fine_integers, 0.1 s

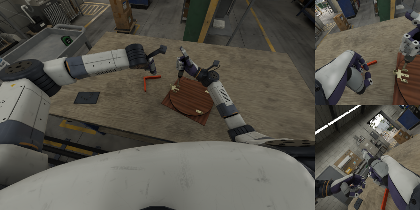R 579 -153 225, -4 99 10, 99 2 17, 0, tips 68 94 79, 22 37 67, 6 32 60, -12 29 57, -27 36 68. L 575 -55 177, 0 -34 -94, -100 -1 0, 0, tips 18 -37 106, 19 -57 108, 6 -43 74, -10 -40 66, -21 -39 59. Base. Camera 116 -9 607, 49 -6 -87, -13 -99 0
57924,-15304,22523,-10294,-12665,-13557,0,6819,9361,7949,2176,3660,6712,551,3161,5959,-1156,2893,5692,-2712,3628,6830,57498,-5526,17736,20365,-20254,3575,0,1765,-3726,10624,1887,-5671,10809,607,-4339,7387,-996,-3999,6598,-2142,-3941,5918,0,0,0

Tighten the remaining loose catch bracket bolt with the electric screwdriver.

57842,-15181,22399,-10321,-12714,-13534,0,6376,9602,7974,2194,3696,6323,470,3574,5639,-1194,3136,5292,-2723,3680,6467,57473,-5516,17753,20365,-20253,3581,0,1769,-3694,10632,1817,-5693,10820,568,-4358,7366,-1003,-4016,6579,-2151,-3949,5971,4,-5,-1
